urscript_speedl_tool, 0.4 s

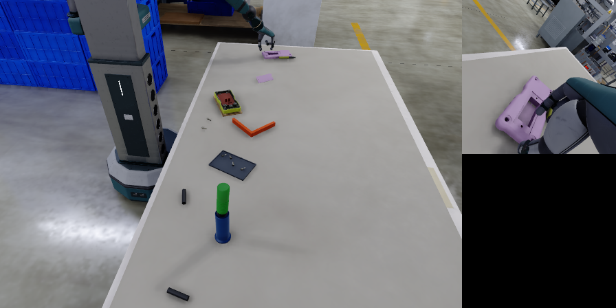R 203 734 1765, 0 100 3, 99 0 16, 31, tips 15 15 124, 15 78 126, 6 44 74. Base. Camera 1551, 0 66 75, 100 0 0

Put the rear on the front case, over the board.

speedl(in_tool([0.006, 0.003, 0.081, 0.00, 0.01, 0.00]), a=5)
rq_move(174)
set_thumb([0.000, 0.000, 0.000])
set_index([0.000, 0.000, 0.000])
set_middle([0.000, 0.000, 0.000])
set_base([0.000, 0.000, 0.000])
